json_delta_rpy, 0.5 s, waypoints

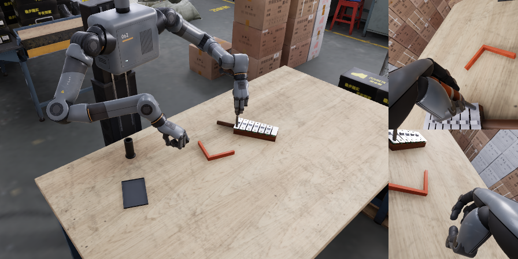R 496 -156 134, 0 0 -100, 87 49 0, 3, tips 17 33 107, 25 60 109, 6 44 75, -13 41 67. L 530 230 147, 0 2 -100, -70 71 2, 20, tips 20 -26 123, 25 -62 124, 6 -63 124, -14 -43 56. Base. Camera 1246 -891 991, -53 60 -59, 75 66 -1

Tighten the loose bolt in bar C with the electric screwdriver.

{"right": {"position": {"x": 2.3, "y": 0.7, "z": -1.3}, "rotation": {"roll": 0.0, "pitch": 0.2, "yaw": 0.0}, "grip": 0.02, "thumb": {"thumb_x": 0.1, "thumb_y": -0.2, "thumb_z": 0.7}, "index": {"index_x": 0.3, "index_y": 0.0, "index_z": 0.0}, "middle": {"middle_x": 0.0, "middle_y": 0.0, "middle_z": -0.6}, "ring": {"ring_x": -0.1, "ring_y": 0.0, "ring_z": -0.6}}, "left": {"position": {"x": -1.7, "y": 0.7, "z": -15.0}, "rotation": {"roll": -0.2, "pitch": 0.8, "yaw": -0.1}, "grip": 0.05, "thumb": {"thumb_x": 1.0, "thumb_y": -33.3, "thumb_z": -12.3}, "index": {"index_x": -0.9, "index_y": 16.3, "index_z": -5.8}, "middle": {"middle_x": 0.0, "middle_y": 14.8, "middle_z": -6.4}, "ring": {"ring_x": 0.2, "ring_y": 0.5, "ring_z": 0.1}}}
